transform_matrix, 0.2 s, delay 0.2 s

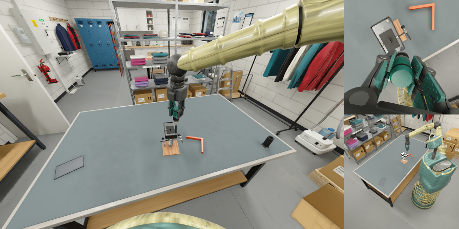R 616 90 363, 1 0 -100, -40 -92 0, 32. Base. Head 11 36. Camera 135 17 708, 79 16 -59, 20 -98 0
matrix: 0.916 -0.401 0.005 0.616 -0.401 -0.916 0.003 0.090 0.004 -0.005 -1.000 0.363; gripper: 0.032
base: 0.000 0.000 0.000
head: 0.197 0.635

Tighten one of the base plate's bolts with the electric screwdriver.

matrix: 0.916 -0.401 0.005 0.616 -0.401 -0.916 0.004 0.091 0.003 -0.005 -1.000 0.358; gripper: 0.010
